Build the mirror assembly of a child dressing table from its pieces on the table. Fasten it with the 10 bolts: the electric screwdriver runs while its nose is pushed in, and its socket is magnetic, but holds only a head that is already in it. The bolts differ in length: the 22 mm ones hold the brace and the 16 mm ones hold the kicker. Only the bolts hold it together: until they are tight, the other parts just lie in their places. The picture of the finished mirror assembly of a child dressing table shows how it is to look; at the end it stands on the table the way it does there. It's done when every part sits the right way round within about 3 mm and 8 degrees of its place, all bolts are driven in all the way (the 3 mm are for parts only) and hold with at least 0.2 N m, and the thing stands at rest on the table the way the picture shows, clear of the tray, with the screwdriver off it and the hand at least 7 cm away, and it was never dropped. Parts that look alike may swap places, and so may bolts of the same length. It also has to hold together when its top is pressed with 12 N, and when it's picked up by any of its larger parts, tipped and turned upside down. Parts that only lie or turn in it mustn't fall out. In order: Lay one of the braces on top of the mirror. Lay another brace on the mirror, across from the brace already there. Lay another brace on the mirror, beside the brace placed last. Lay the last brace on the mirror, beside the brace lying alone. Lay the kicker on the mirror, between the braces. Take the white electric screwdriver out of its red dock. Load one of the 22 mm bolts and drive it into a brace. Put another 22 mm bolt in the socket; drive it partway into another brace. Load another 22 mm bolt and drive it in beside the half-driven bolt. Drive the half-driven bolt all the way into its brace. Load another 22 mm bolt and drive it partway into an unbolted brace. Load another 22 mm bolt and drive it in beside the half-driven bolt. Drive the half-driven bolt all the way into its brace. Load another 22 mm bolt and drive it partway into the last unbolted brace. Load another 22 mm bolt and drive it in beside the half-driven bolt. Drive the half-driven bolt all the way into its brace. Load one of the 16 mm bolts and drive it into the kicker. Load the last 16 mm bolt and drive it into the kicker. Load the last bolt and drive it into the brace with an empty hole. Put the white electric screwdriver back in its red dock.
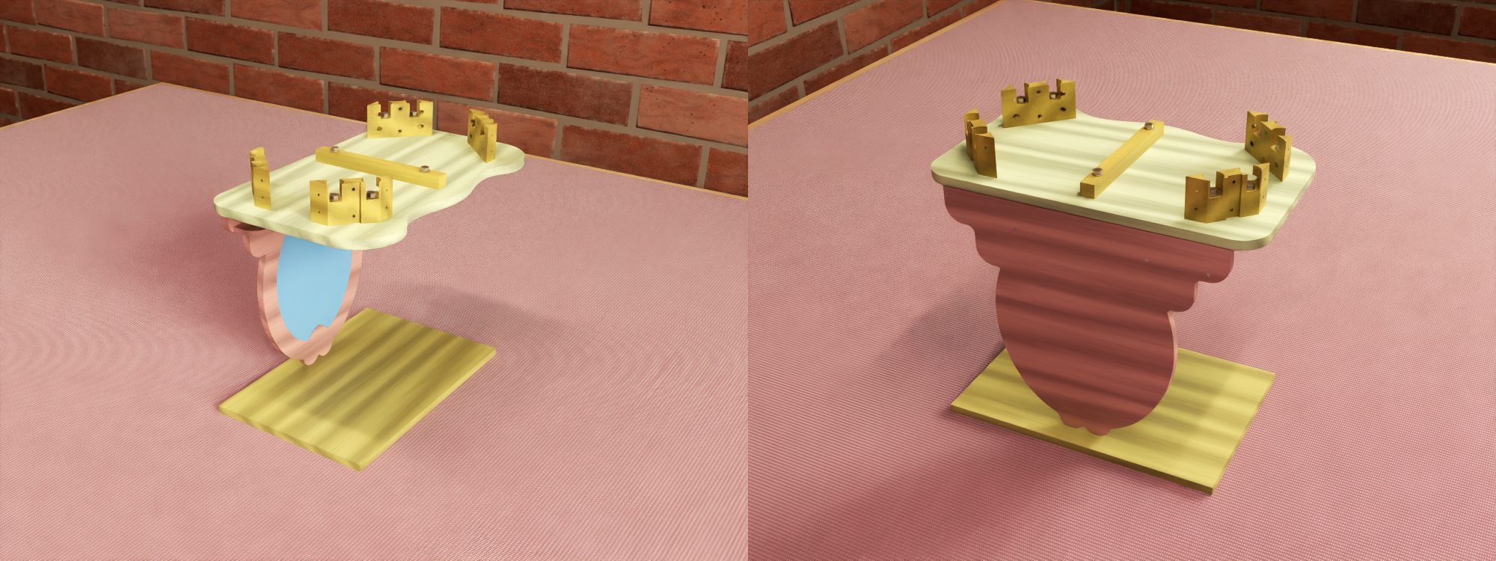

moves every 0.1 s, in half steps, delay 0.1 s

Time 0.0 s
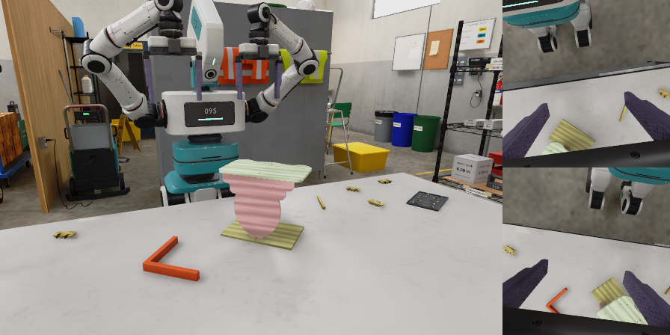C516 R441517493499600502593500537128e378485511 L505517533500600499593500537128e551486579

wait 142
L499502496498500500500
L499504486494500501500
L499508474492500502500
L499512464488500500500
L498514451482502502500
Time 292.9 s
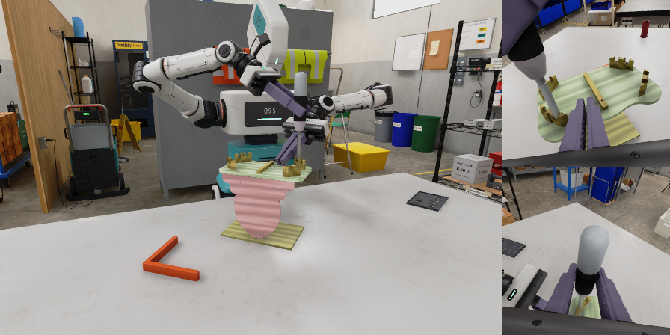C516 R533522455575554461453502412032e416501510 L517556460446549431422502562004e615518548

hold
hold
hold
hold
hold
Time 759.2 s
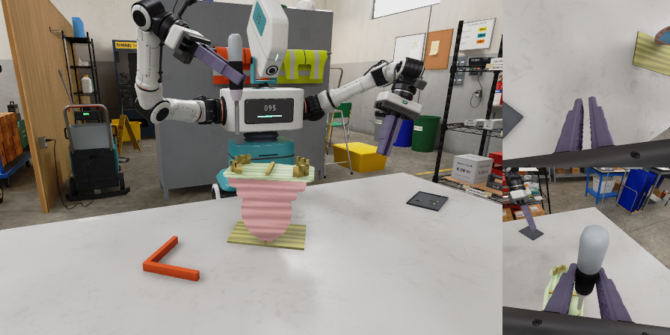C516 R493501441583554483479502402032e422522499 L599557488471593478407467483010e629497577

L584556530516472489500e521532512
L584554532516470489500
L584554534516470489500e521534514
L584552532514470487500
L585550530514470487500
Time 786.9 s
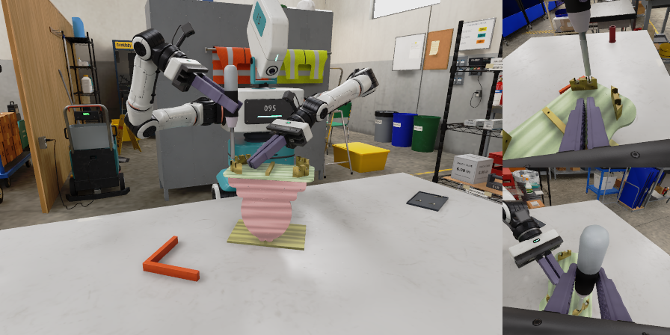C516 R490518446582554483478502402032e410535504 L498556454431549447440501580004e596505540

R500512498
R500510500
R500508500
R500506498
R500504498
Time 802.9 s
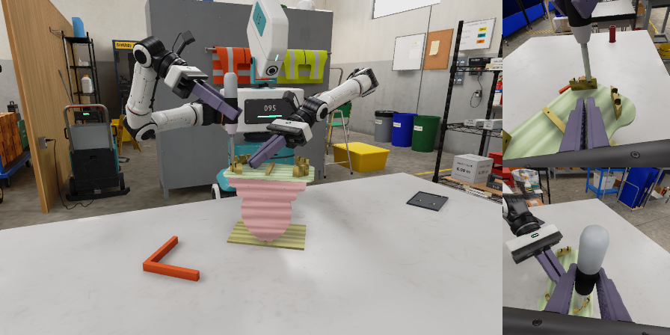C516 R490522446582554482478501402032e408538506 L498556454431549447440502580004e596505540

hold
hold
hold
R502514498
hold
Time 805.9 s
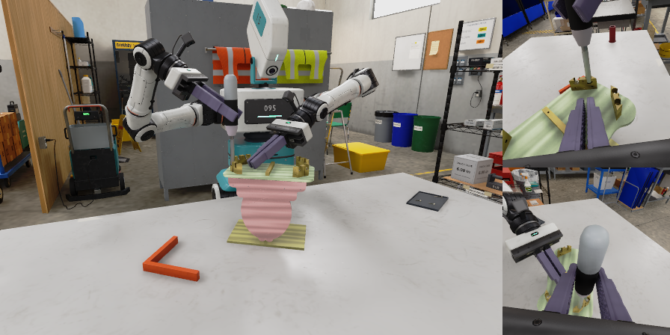C516 R490523446582554482478501402032e408538506 L498556454431549447440502580004e596505540

hold
hold
hold
hold
hold
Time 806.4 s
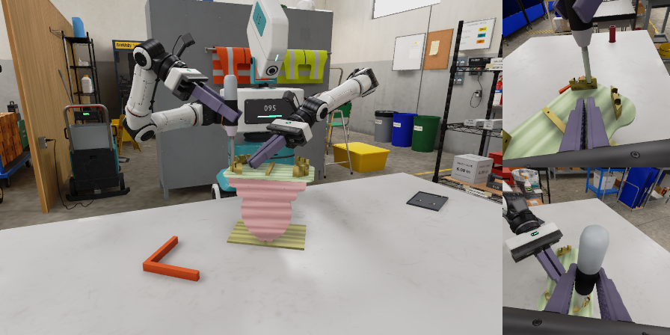C516 R490523446582554482478501402032e408538506 L498556454431549447440502580004e596505540

R502514498
hold
hold
hold
hold
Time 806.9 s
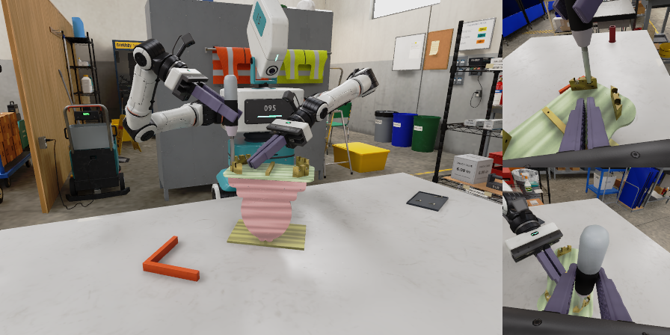C516 R490523446582554482478501402032e408538506 L498556454431549447440502580004e596505540

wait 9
R502512498
R501510496
R501506496
R502498498
R502492498
R502488500
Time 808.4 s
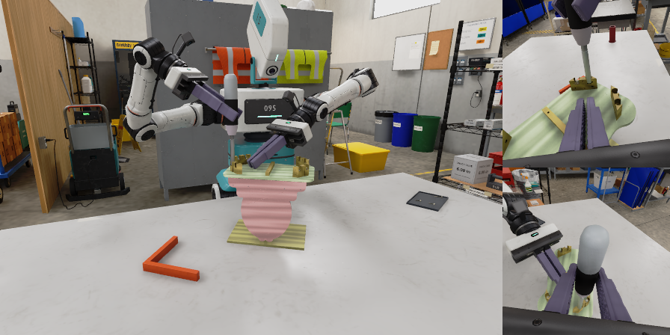C516 R490523446582554483478502402032e408538506 L498556454431549448440501580004e596505540

R500480500
R498470500
R500474498
R501486496
R504492491
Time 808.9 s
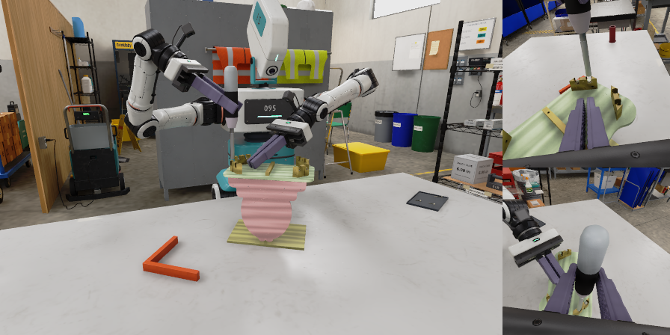C516 R490518446582555483478502402032e410535504 L498556454431549448440501580004e596505540

R509496482
R512500477
R513506481
R508508488
R503506493
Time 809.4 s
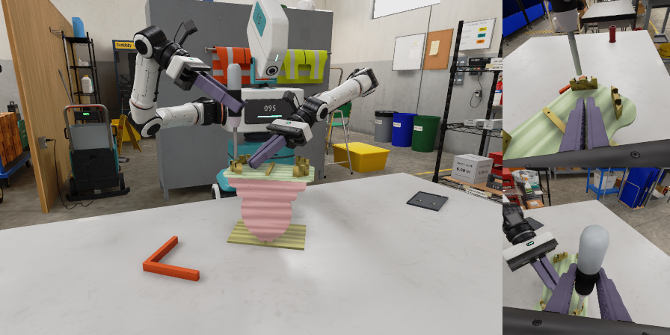C516 R492518442582555483479502402032e414533502 L498556454431549447440501580004e596505540

R502504498
hold
hold
hold
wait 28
R500502500
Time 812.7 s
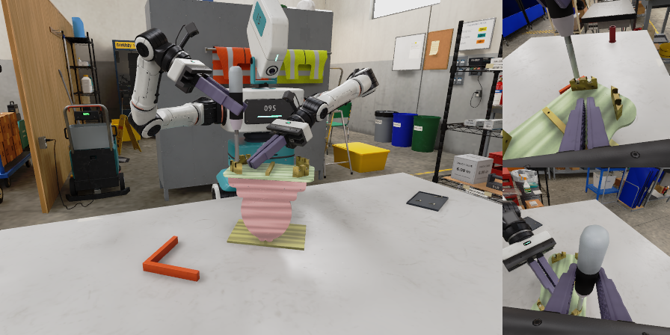C516 R493519441582555483478502402032e414534502 L498556454431549447440501580004e596505540

R500508500
R500512498
R500514498
R500514500
R498514500
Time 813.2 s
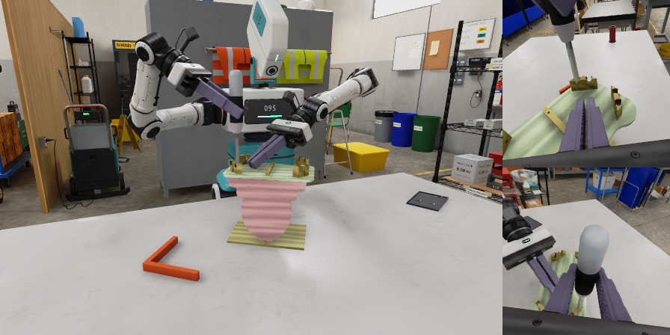C516 R493521441582554483478502402032e413535502 L498556454431549447440501580004e596505540

R500516498
R500514498
R500514498
R500514498
hold
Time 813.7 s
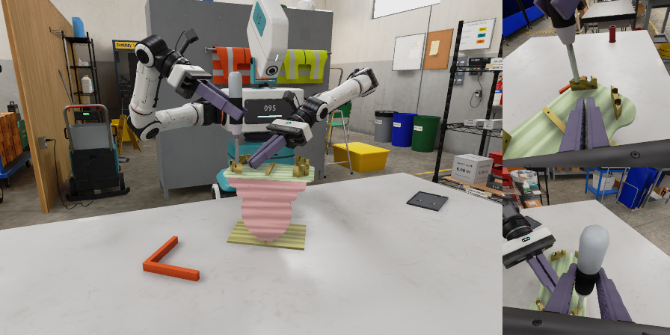C516 R493522441583554482478501402032e413536503 L498556454431549447440502580004e596505540

R502514498
hold
R502516498
hold
hold
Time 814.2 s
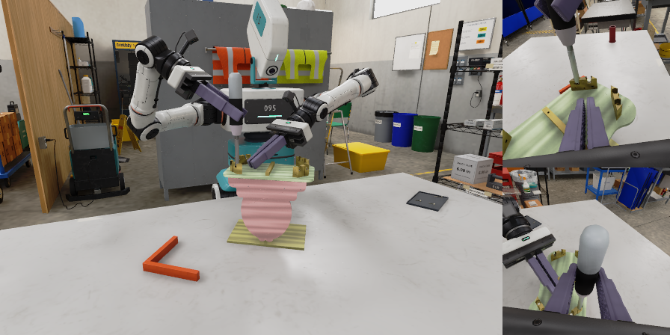C516 R493522441583554482478501402032e412537503 L498556454431549447440502580004e596505540

R500516498
hold
R502516498
R502516498
hold
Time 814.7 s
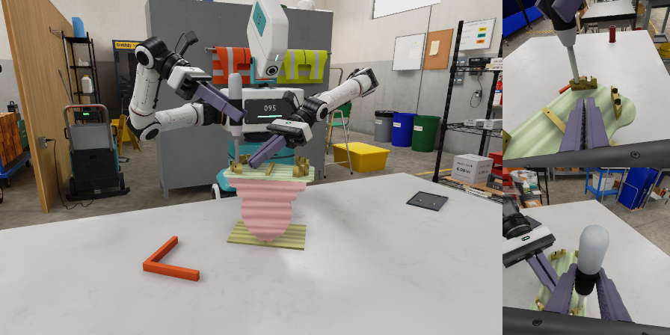C516 R493523441583553482478501402032e412537503 L498556454431549447440502580004e596505540

R502516498
R502518498
hold
hold
hold
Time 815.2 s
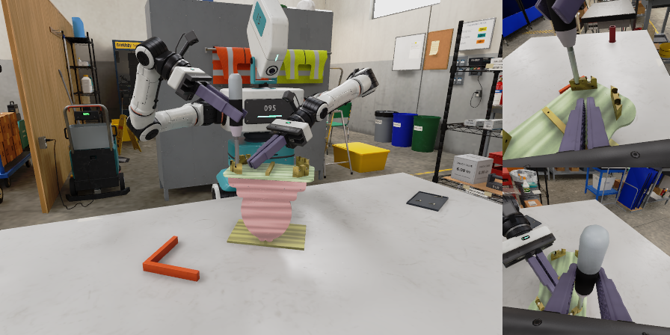C516 R493523441583554482478501402032e412537503 L498556454431549447440502580004e596505540

hold
hold
R502518498
hold
hold
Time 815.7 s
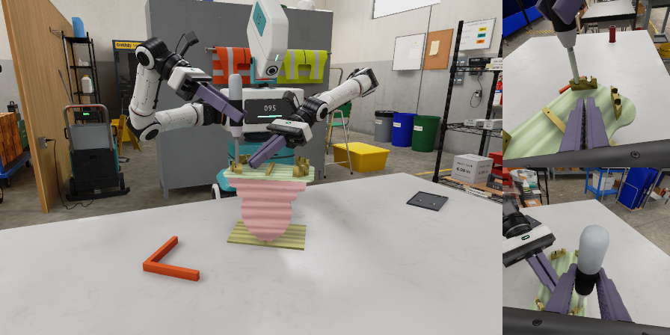C516 R493523442583554482478501402032e412537503 L498556454431549447440502580004e596505540

hold
hold
hold
hold
hold
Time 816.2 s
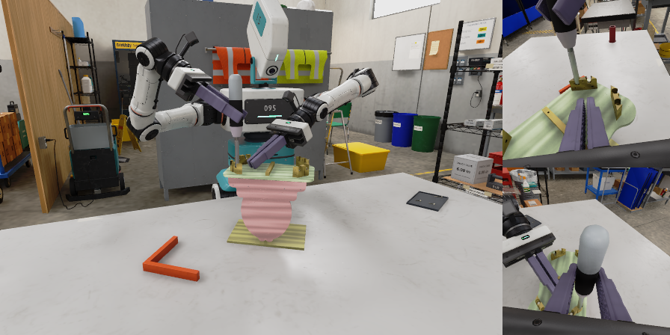C516 R493523441582554482478501402032e412537503 L498556454431549447440502580004e596505540

R499518496
hold
hold
R502516498
hold
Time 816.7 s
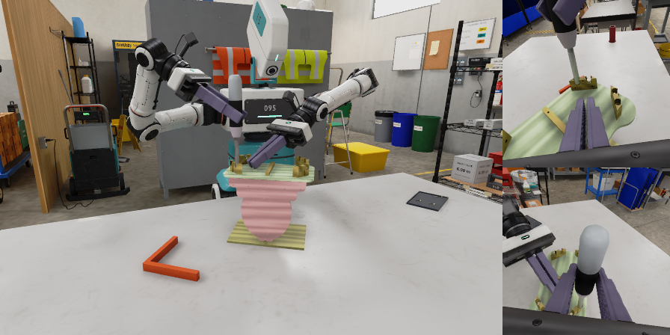C516 R493523441583553482478501402032e412537503 L498556454431549447440502580004e596505540

hold
Re495498503
hold
R499518496
hold
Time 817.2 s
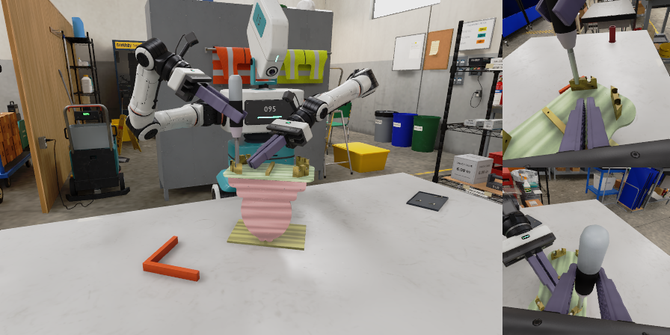C516 R493523441583554482479501402032e411537504 L498556454431549448440502580004e596506540

hold
hold
hold
hold
hold
hold
hold
hold
hold
hold
hold
hold
hold
hold
hold
hold
hold
hold
hold
hold
hold
hold
hold
hold
hold
R502520498
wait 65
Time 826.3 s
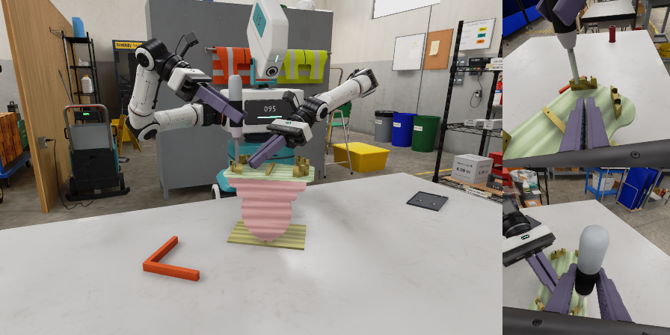C516 R493523442583553482478501402032e411537504 L498556454431549448440502580004e596505540

hold
hold
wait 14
R501518496
R501516496
R501512496
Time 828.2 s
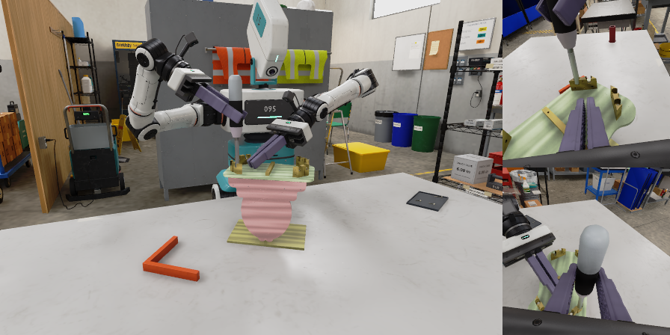C516 R493523441583553482478501402032e411537504 L498556454431549448440502580004e596505540

R502506498
R502498498
R500490498
R500480498
R500464500 L500512502
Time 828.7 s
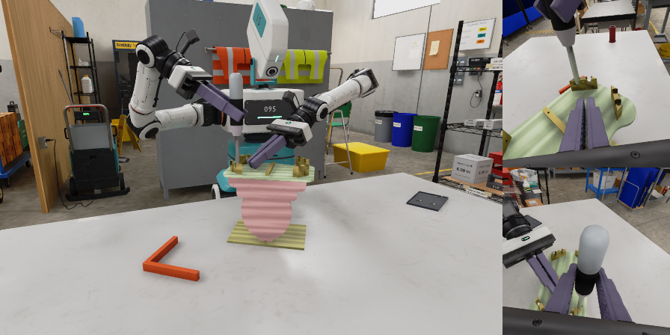C516 R493522441582555483478502402032e412535503 L498556454431549448440501580004e596505540

R500450500 L501504504
R500442498 L500490502502500498507
R498442500 L500466500
R498450502 L504444501502500500500
R500468500 L524448509509498502500
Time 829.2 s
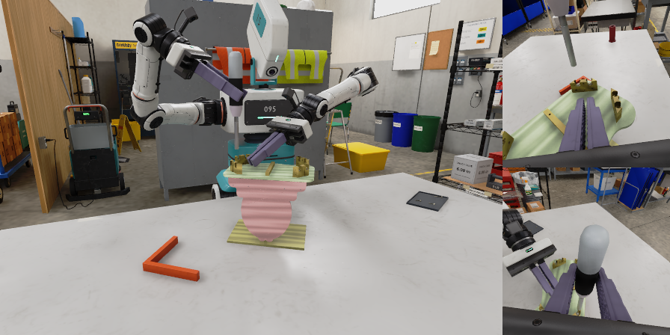C516 R493509441582555483479503402032e418526501 L498552454431550448440501580004e595503541

R500486500 L544462516513496504500
L568480523520492506500
R500496502 L585494530526490507500
L596502532528490507500
L596502534528490509500
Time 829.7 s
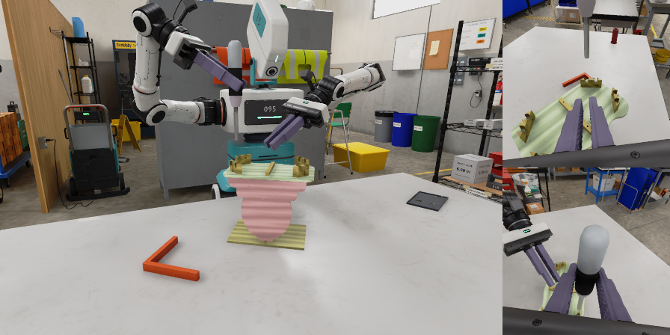C516 R493505441582555483478502402032e419523500 L512544459432555452436487576011e606501548

L596502534528490509500
L596504532528488507500
L598504531526486507500e542500549
L600502533525482505500
L600502533525480505500
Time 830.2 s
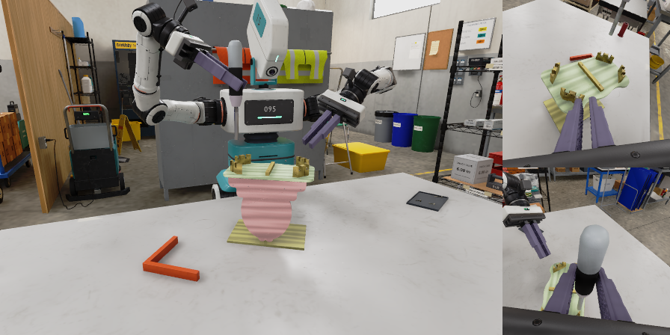C516 R493505441582555483478502402032e419523500 L539544468432561459430464562011e621503561

R500498500 L598502531524478505500
L598504529523478504500
L598504529523478502500
L595510528523478502500
L593522526522476500500e516496538
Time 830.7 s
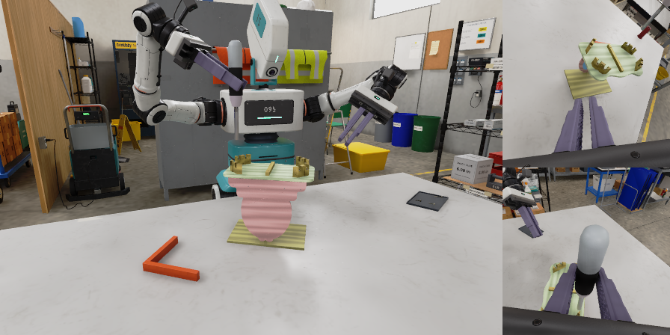C516 R493505441582555483478502402032e420523500 L566544476438567459422449536011e630503575

L591538525522474496500
L587548526523472491500
L587556526524470489500e513510524
L586556524522470487500e514520520
L585558526524470487500e513522516
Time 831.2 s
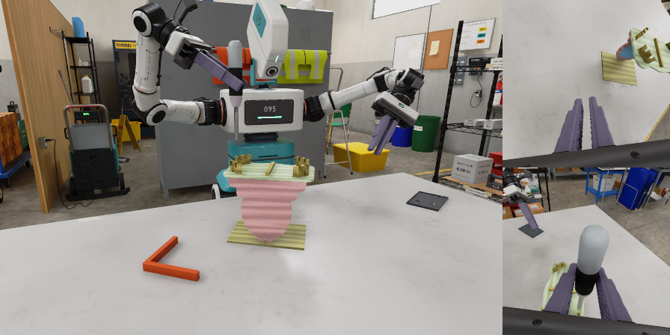C516 R493505441582555483478502402032e419523500 L591555483451578460415448504011e635504585

L585558528524470487500e512524510
L585558530526470487500
L588556531529470484500e503512493
L590554531531470480500
L590556533533470479500e495508476
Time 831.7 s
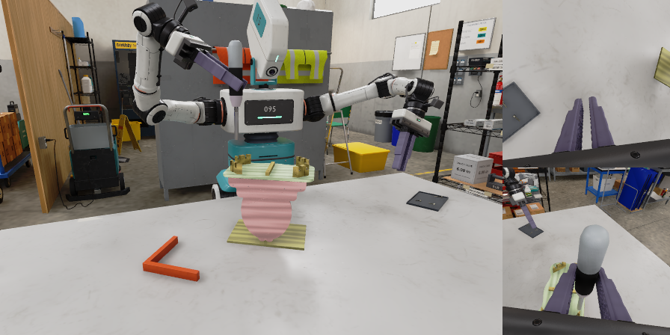C516 R493505441582555483478502402032e419523500 L614570491472591470413463467011e637510587

L588556533533472479500
L586556534531472480500e493516467
L577556529527474482500
L562558522524480485500
L538552515514488489500
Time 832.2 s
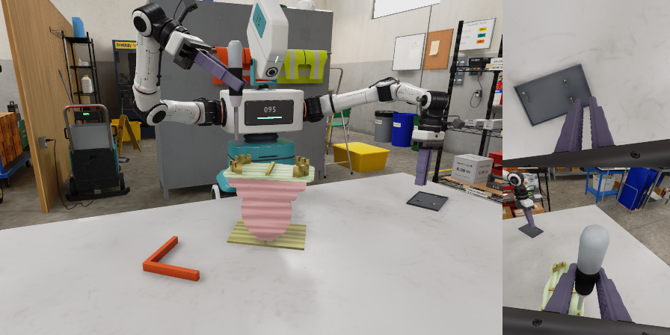C516 R493505441582555483478502402032e420523500 L638586499494600494422491438011e636513579

L518542507507494495500
L509526502
L504512499
hold
L500502500
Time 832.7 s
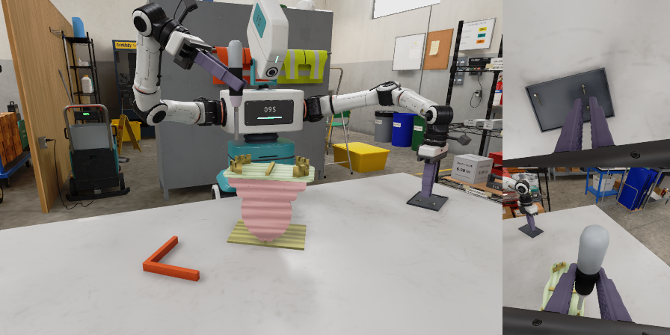C516 R493505441582555483478502402032e420523500 L643596501499600501426500433011e635516575

L500500500
hold
hold
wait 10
L502504500
L505508495
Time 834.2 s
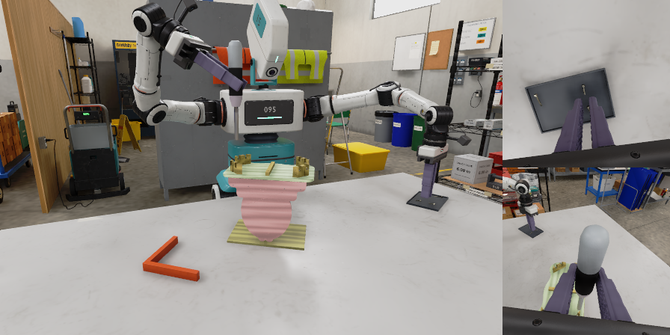C516 R493505441582555483478502402032e420523500 L644596501499600501426500433011e635516575

L509514492
L511520492
L511520492
L505514495
L500510500
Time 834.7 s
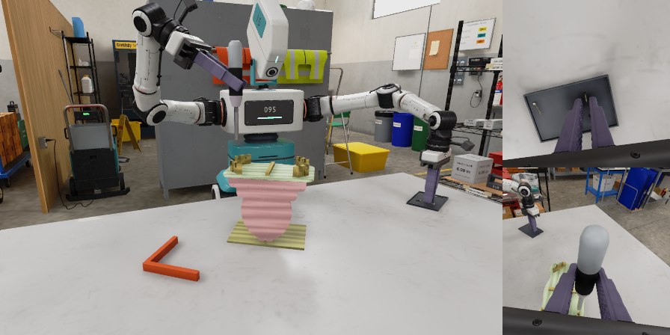C516 R493505441582555483478502402032e420523500 L646600499499600501426500433011e634519572

L500506500
L500504500
L500502500
L500502502500498500489
hold
L500502500500500500500
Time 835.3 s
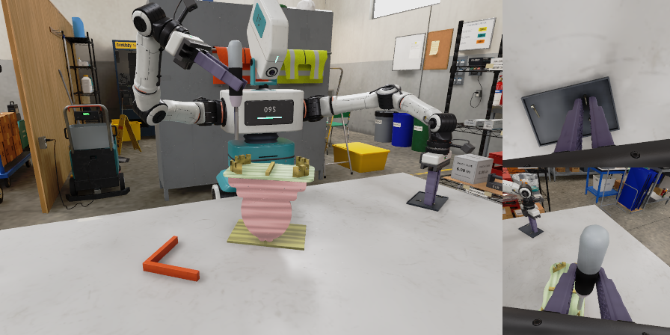C516 R493505441582555483478502402032e420523500 L646602499499600501426500432011e634519572

hold
hold
hold
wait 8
L500498500
R504498501 L500492500
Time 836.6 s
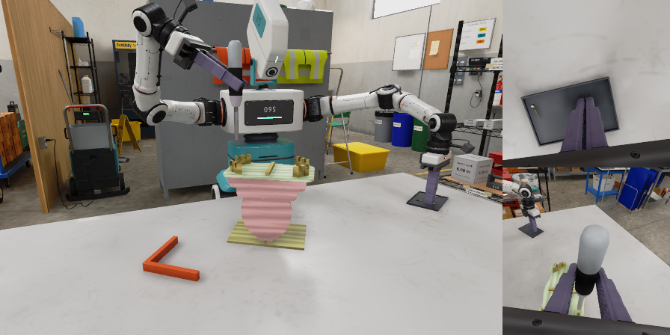C516 R493505441582555483478502402032e420523500 L646602499499600501426500432002e634519572

R512496508 L498480498498500500500
R525492515 L493468497496504499500
R546488527 L478460494488510500500
R562486536500502500500 L461458487480516502500
R565486538500504500500 L439460482468526504500
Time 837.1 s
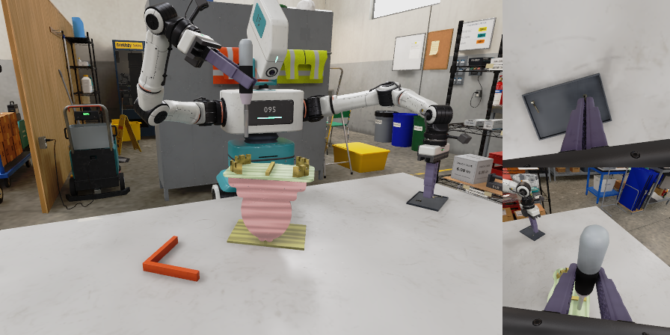C516 R501504445582555483478502402032e421523500 L642594498499600494423496437002e635517575

R562490535500506498500 L422460477460534506500
R561494531500506498500 L413458473456536505500
R559498529500508500500 L411458471456538505500
R559498529500508500500 L409460471456538507500
R557498529500508498500 L407458472454538507500
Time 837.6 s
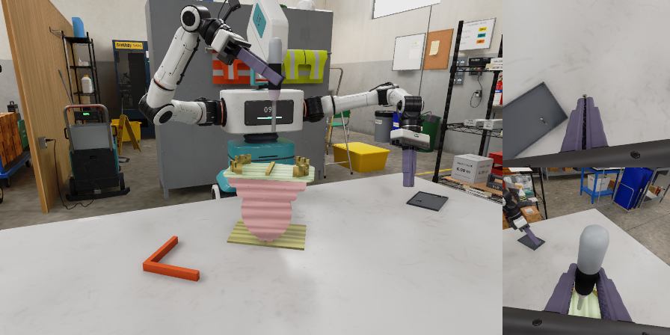C516 R518502454580555477471502404032e425523498 L620583491488590459408475471002e641518592

R557496529500508498500 L407458472454538505500
R555496530500508500500 L405456476454538505500e505516527
R555498530500508500500 L406456478454538507500
R555498530500510500500 L408454478454538507500
R557498531500510500500 L408456480454538505500
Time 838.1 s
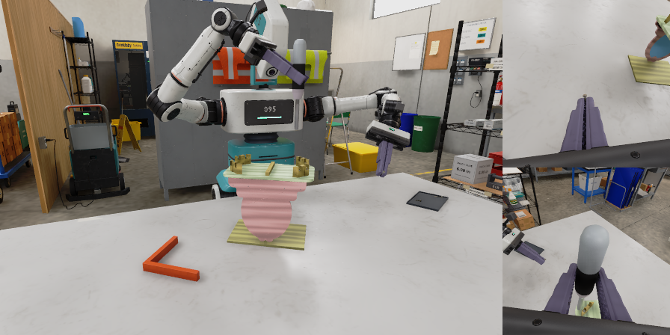C516 R534502462578555471463502407032e432520496 L594571485465565433407468518002e643523601

R556498534500508498500 L406454480454538505500
R553500532500508498500 L405454482456540505500
R550500527500508500500 L405454482456538505500
R545498524500506500500 L407452482454538505500
R535498520500506500500 L409454485454536505500
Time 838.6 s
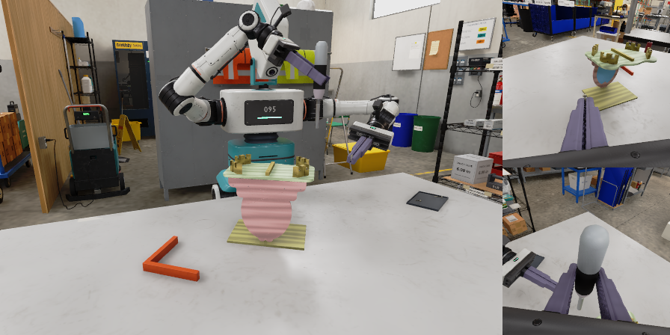C516 R549502471575555464456502410032e442515496 L569558480437534430423482561002e643531596

R521498512 L418458486460532504500
R509498506 L430462487468526504500
L451472489480516502500
L470482492488508500500
R498498502 L485490495
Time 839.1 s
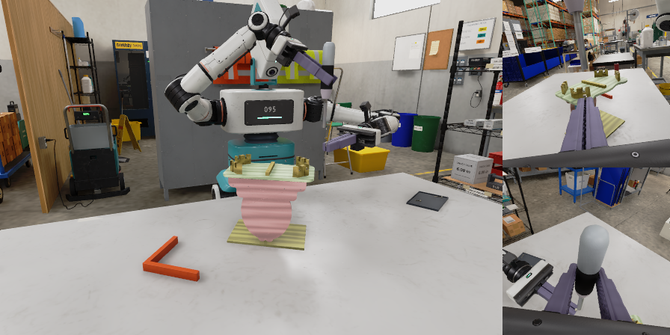C516 R553503473574556463454502411032e446513496 L551549476421512440439501580002e639545583

hold
hold
hold
L500500500
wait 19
R502510500
R504524497
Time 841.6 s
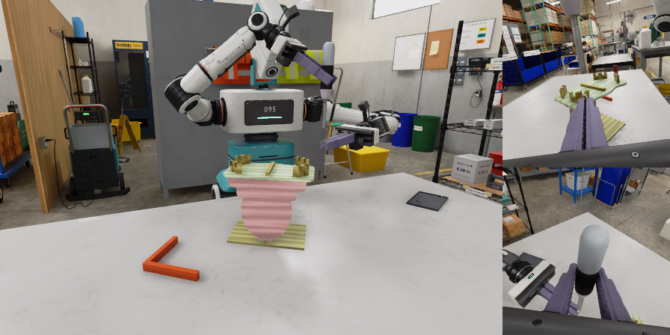C516 R553503473574555463454502411032e446513496 L550548476421512440440502580002e639546581

R504532497
R502534500
R500526500
R500514500
R500508500
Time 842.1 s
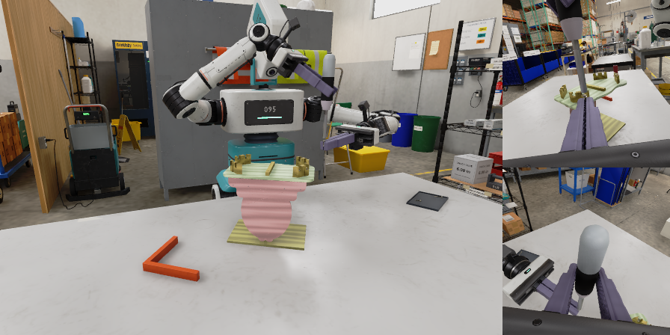C516 R553511472574555463454502411032e444518495 L550548476421512440440502580002e639546581

R500506502
hold
R500502500
R500500500 L500496500
R500500502
hold
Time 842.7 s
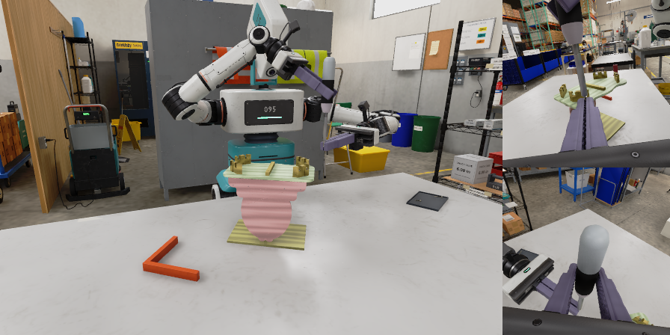C516 R553512472574555463454503411032e444519495 L550548476421512440440502580002e639546581

R498500502
hold
R498502498
R500502498
R500502500
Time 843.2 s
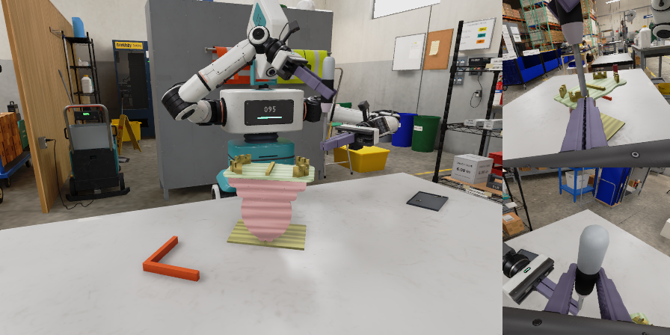C516 R553512472575555463454502411032e444519495 L550548476421512440440502580002e639546581

R500506502
R500512500
R500516500
R500516500 L500494500498500502500
hold
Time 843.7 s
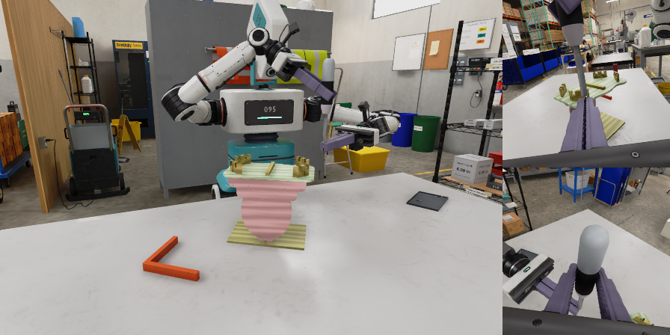C516 R553513472575555463454502411032e443520495 L550549476421513440440502580001e639546581

R500510500
hold
hold
R500502500
R502494500
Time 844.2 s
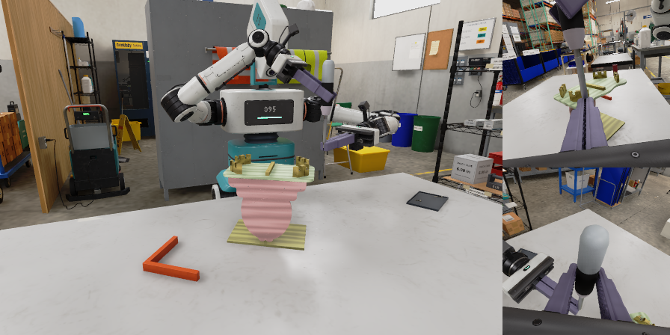C516 R553514472575555463454502411032e443520494 L550549476420512441440502580002e639546581

R502494500
hold
hold
hold
hold
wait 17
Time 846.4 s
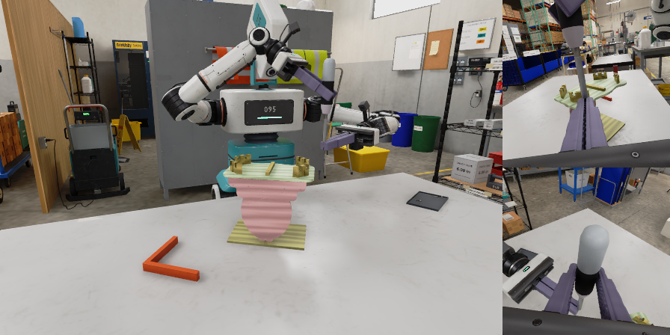C516 R553513472574555463454502411032e444519495 L550548476421512440440502580002e639546581

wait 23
L500498500500500500515
L500500500500500500509
hold
hold
hold
R498496500
